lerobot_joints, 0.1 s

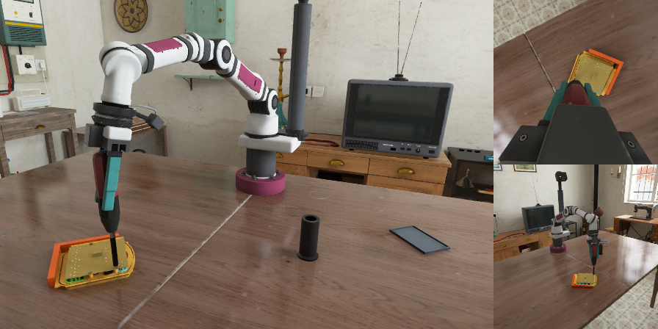R joints 8 57 43 -27 80 0, 592 -99 168, 19 -10 -98, -49 -87 0, 33. Camera 1018 343 416, -89 -34 -30, -37 93 2
{"j1.pos": 7.8, "j2.pos": 57.4, "j3.pos": 42.9, "j4.pos": -27.4, "j5.pos": 80.0, "j6.pos": 0.1, "grip.pos": 42}

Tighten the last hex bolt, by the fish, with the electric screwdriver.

{"j1.pos": 7.7, "j2.pos": 57.1, "j3.pos": 44.2, "j4.pos": -27.1, "j5.pos": 78.5, "j6.pos": 0.9, "grip.pos": 0}
